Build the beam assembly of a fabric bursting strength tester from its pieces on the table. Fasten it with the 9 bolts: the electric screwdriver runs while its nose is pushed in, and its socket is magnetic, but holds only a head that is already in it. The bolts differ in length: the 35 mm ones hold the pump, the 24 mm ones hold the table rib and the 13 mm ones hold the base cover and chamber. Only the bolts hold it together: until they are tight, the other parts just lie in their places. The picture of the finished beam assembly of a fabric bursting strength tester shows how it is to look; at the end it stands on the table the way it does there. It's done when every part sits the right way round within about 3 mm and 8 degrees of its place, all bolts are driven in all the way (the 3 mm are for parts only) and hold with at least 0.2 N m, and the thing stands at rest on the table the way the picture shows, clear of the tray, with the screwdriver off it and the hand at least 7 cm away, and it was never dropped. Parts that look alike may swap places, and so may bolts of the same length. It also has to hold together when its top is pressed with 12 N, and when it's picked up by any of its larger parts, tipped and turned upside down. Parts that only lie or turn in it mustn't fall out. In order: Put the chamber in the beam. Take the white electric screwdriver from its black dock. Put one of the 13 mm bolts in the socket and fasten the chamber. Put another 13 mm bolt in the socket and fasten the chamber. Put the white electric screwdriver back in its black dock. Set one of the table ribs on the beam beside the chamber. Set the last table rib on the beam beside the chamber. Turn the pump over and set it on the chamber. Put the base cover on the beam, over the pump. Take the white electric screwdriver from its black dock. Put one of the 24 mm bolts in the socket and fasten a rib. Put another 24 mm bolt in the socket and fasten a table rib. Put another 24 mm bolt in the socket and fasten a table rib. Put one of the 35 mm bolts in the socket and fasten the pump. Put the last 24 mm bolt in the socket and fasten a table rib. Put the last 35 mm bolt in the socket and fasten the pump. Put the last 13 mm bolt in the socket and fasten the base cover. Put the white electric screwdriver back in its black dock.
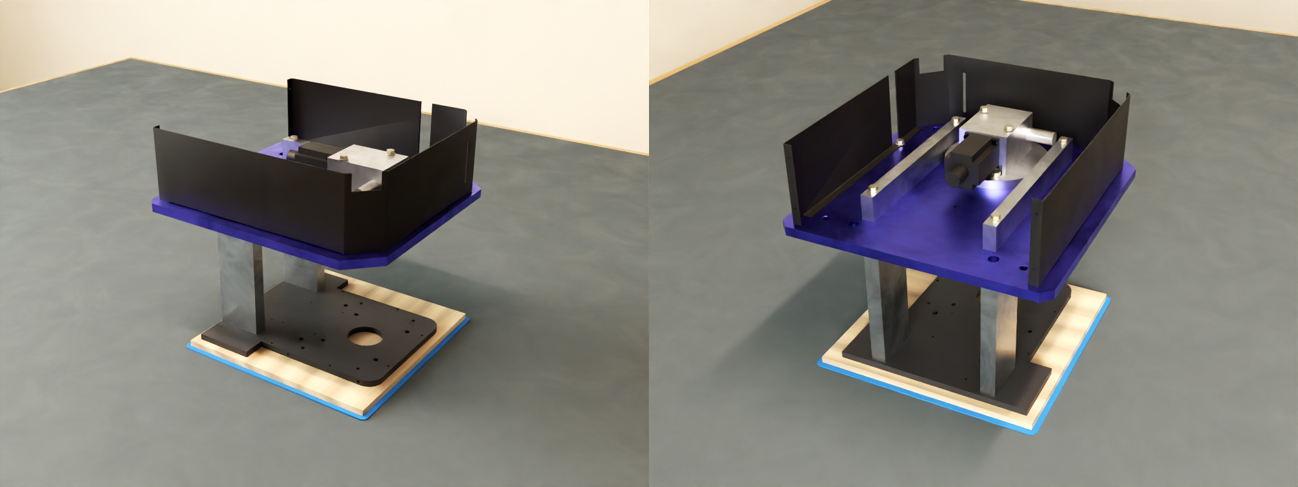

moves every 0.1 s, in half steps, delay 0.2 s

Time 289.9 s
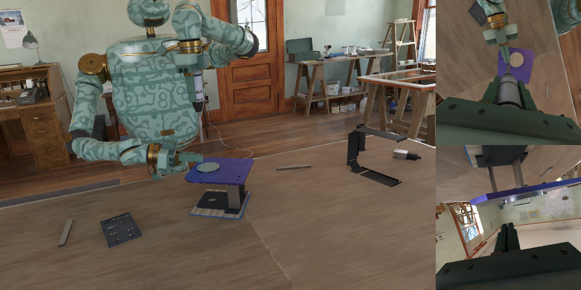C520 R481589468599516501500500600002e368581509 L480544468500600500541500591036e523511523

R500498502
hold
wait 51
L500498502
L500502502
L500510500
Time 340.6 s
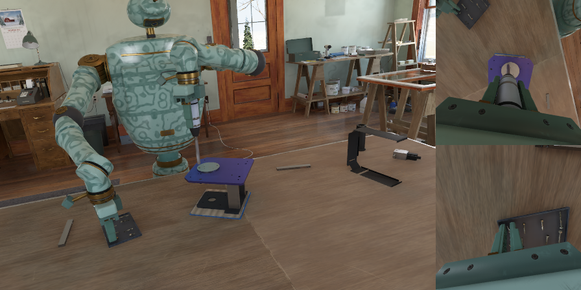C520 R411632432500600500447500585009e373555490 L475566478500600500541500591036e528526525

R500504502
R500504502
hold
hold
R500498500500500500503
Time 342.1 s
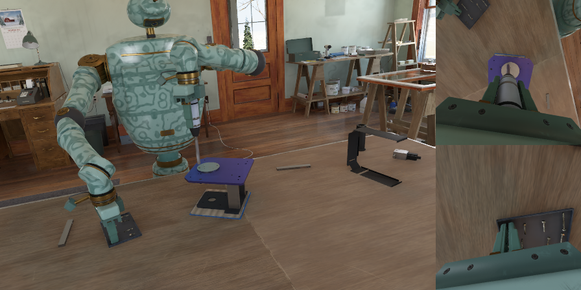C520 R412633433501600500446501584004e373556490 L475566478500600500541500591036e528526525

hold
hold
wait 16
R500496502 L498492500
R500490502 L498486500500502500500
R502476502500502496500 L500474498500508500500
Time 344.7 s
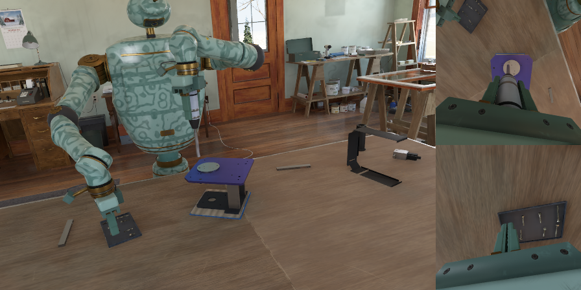C520 R416624434510599500449505586002e365553490 L476555476500600500555500583036e526518524

R584440544510520446500e458508514 L518454474498536500500e486470496
R592446546510518444500 L514472480498528500500
R598448550512518444500 L508488488498518500500e494486500
R598450552514518446500 L504500494500508500500
R600450554516516444500 L502502500500504500500
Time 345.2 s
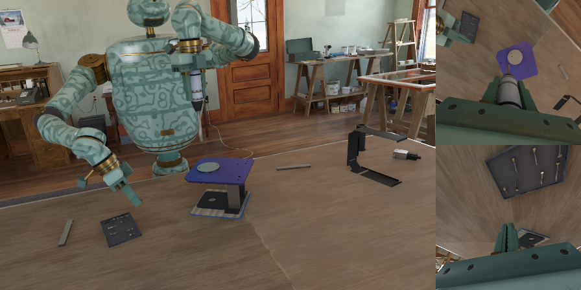C520 R440607446558581501474518595002e354557494 L481543469499600500580500560036e523512523

R600452554518514444500
R598452550518512444500
R598456552518512444500
R588462550518510448500 L498498502
R578466544516508454500
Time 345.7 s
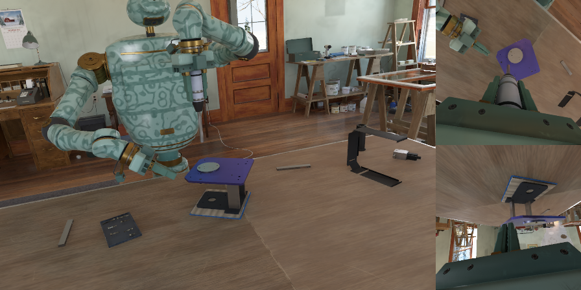C520 R464595459588547502492511599002e359570502 L481544469499600500581500558036e522512523

R556476532512506466500
R538486522510504478500
R520492512506502488500 L500496502
hold
hold
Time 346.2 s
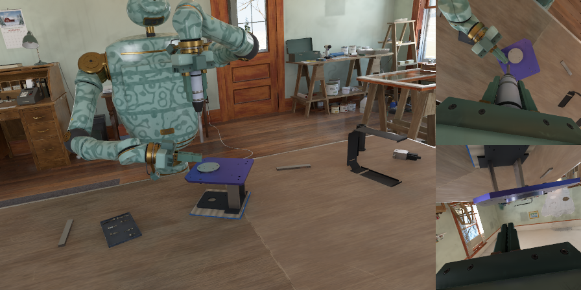C520 R481589468599517500500500600002e368580510 L481544469499600500581500558036e522512523

hold
hold
R500500502
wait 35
L500500502
L500504502
L498512502
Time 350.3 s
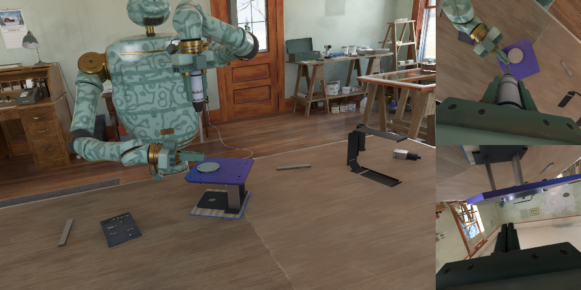C520 R481589468599516500500500600002e368580510 L481544469499600500581500558036e522512523

L498520502
L498522502
L500520502
L500516502
L500510502
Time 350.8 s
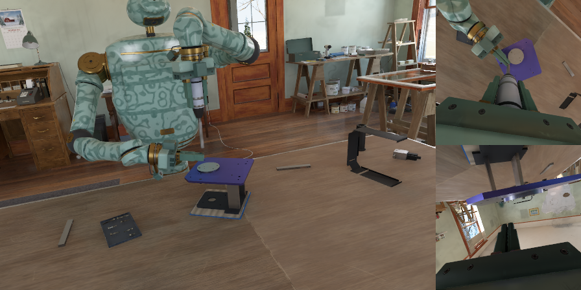C520 R481589468599516500500500600002e368580510 L481550469499600500581500558036e523517523

L498506502
L498506502
R500498502 L500506500
L500504500
hold
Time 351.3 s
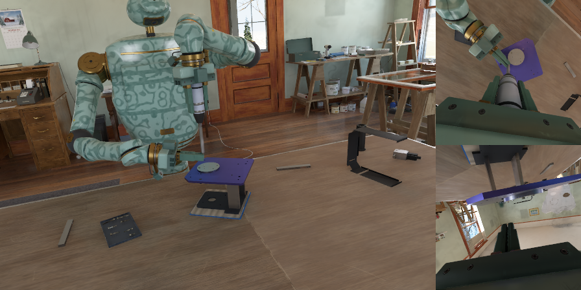C520 R481589468599516500500499600002e368580510 L481553469499600500581500558036e523519523

hold
hold
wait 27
L500504502
L500510502
L498512502
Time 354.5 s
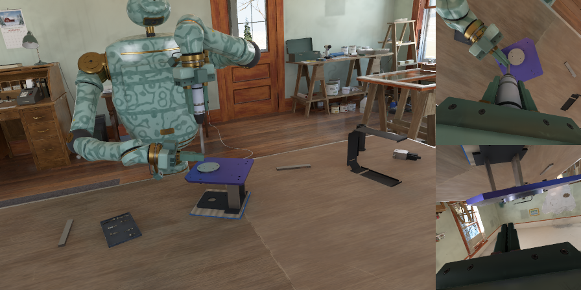C520 R481589468599516500500500600002e368580510 L481553469500600500581500558036e523519523

L498510502
L498508502
L496506502
R500492502
L496504502
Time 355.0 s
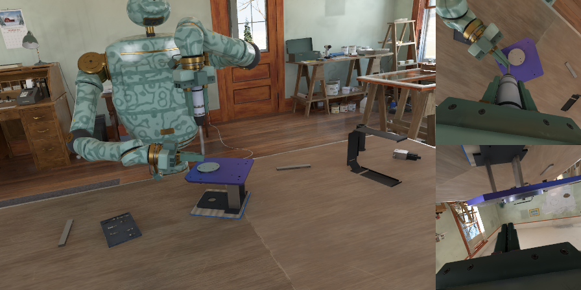C520 R481589468599517500500499600002e368580510 L480555469500600500581500559036e523520523

L498500502
L498496502
L500496502
R500496502
hold
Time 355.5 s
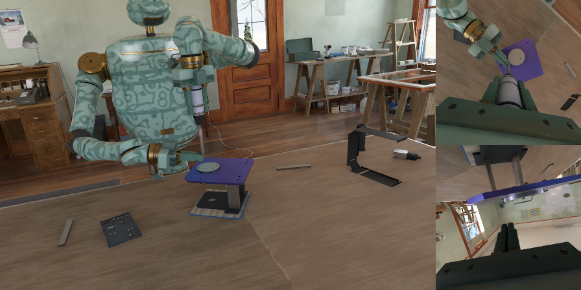C520 R481589468599516500500500600002e368580510 L480553469500600500581500558036e523519523

hold
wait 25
R500496502498500498516
hold
R500498502
L500496502
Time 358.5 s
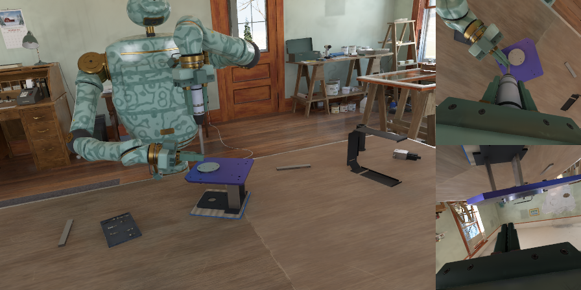C520 R481588468599516500500500600018e368580510 L480554469500600500581500558036e523520523

hold
hold
hold
hold
hold
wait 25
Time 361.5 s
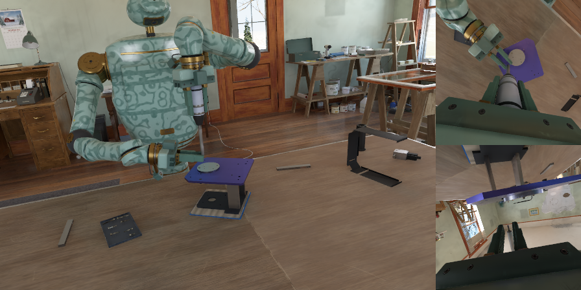C520 R481589468599516500500500600018e368580510 L480554469499600500581500558036e523520523

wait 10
R496498502 L500494502
R492496500 L500490502
R480494500498498502500 L506484508
R466494502496498506500 L512482518
R450492508488496512500 L522490528
R432490512478494520500 L532504536
